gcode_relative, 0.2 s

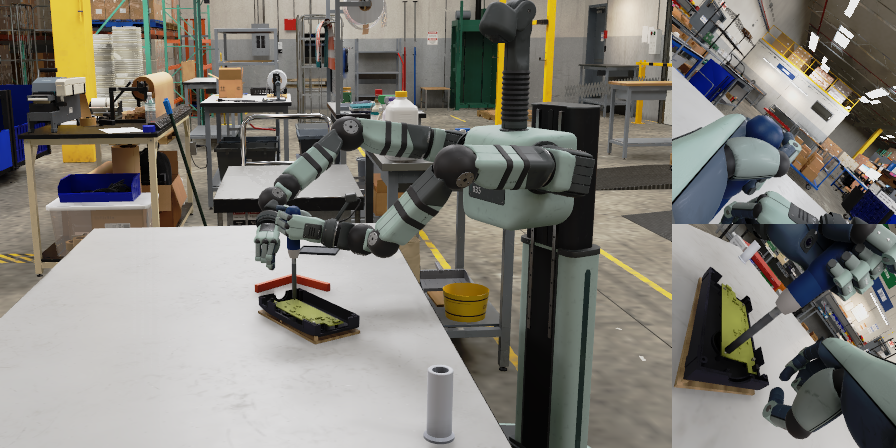R 654 -109 84, 16 28 -95, 47 82 32, 4, tips 14 27 90, 15 51 91, 6 36 63, -9 33 55. L 640 -87 221, 33 -93 14, -93 -35 -12, 0, tips 30 -54 86, 16 -29 64, 5 -27 62, -7 -24 58. Base. Camera 1300 1561 589, -43 -88 -22, -90 44 -1

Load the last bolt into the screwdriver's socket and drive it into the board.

T1 G91 G1 X0.0 Y0.0 Z0.0 A0.0 B0.0 C0.0 S3.7
T2 G91 G1 X1.5 Y0.1 Z-0.6
